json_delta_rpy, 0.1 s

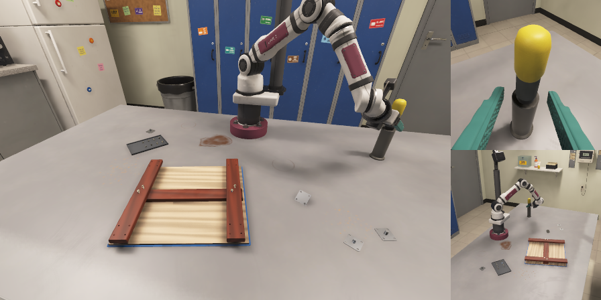R 109 486 134, -66 55 -50, 64 77 0, 56. Camera 867 158 434, -81 -26 -52, -29 96 -2

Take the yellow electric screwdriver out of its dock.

{"arm": {"position": {"x": -4.2, "y": 3.7, "z": 0.3}}}
